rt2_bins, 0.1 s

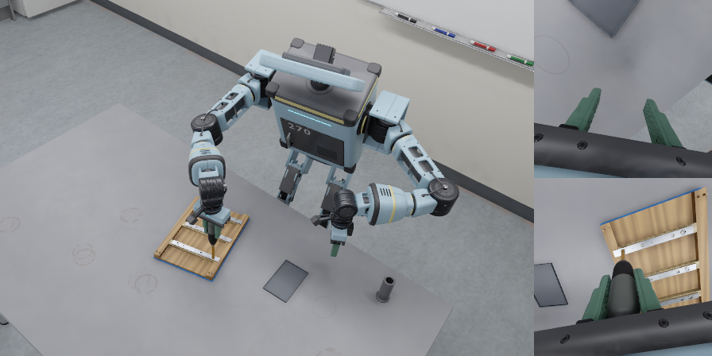R 643 -107 933, -1 1 -100, 0 -100 -1, 31. L 451 258 892, 0 0 -100, -94 -34 0, 60. Base. Camera 1515 462 2212, -65 -29 -70, -47 88 7

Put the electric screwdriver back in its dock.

0 128 128 134 128 128 128 255 128 128 128 128 128 128 117 128 128 128
